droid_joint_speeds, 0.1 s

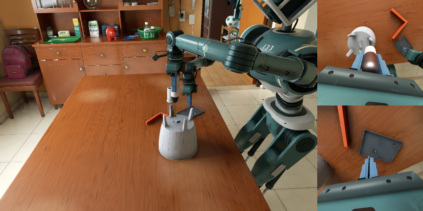R joints 53 40 -66 110 -112 98 86, 399 -153 87, -6 3 -100, -39 -92 0, 2. L joints 109 20 -100 81 -72 90 37, 501 70 294, 0 0 -100, -38 -93 0, 36. Torso joints 388. Base. Camera 595 1004 716, -2 -88 -48, -100 3 -3

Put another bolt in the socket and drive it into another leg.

[0.27, -0.27, -0.16, 0.03, -0.09, 0.06, -0.78, 1.00, 0.00, 0.00, 0.00, 0.00, 0.00, 0.00, 0.01, 1.00, 0.000, 0.000, 0.000, 0.00]
